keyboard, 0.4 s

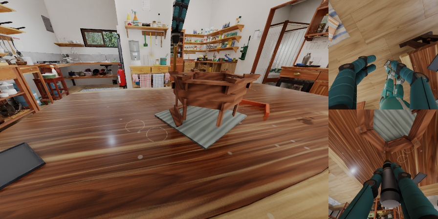R 50 -114 477, -21 97 8, -12 5 -99, 18, tips 0 -7 154, 12 26 158, -12 29 158. L -597 -60 -227, 0 100 0, 22 0 98, 33, tips 0 26 146, 12 -24 147, -12 -24 146. Base. Head -44 25. Camera 231, 0 42 91, 100 0 0

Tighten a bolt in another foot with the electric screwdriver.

R> f1 x15 L> x1
